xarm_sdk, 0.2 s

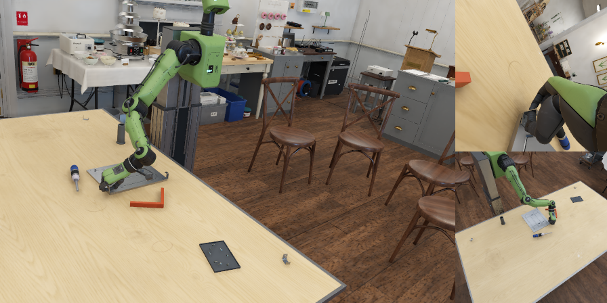R 267 -625 777, -45 -6 -89, -6 -99 10, 0, tips 17 39 106, 19 51 108, 6 45 63, -11 43 56. Base. Camera 1563 -1352 1657, -62 67 -40, 68 72 15
arm.set_servo_cartesian([266.7, -624.7, 776.5, 173.7, 26.6, -6.5])
arm.set_gripper_position(0)
arm.move_thumb(17.2, 38.9, 105.8)
arm.move_index(19.2, 51.2, 107.8)
arm.move_middle(6.3, 44.7, 63.0)
arm.move_ring(-10.7, 42.8, 55.6)
base.move(0.0, 0.0, 0.0)

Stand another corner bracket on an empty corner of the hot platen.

arm.set_servo_cartesian([267.2, -623.5, 775.6, 173.7, 26.7, -6.5])
arm.move_thumb(18.6, 46.8, 101.1)
arm.move_index(21.1, 42.6, 102.5)
arm.move_middle(6.2, 44.2, 63.4)
arm.move_ring(-10.8, 42.8, 55.5)
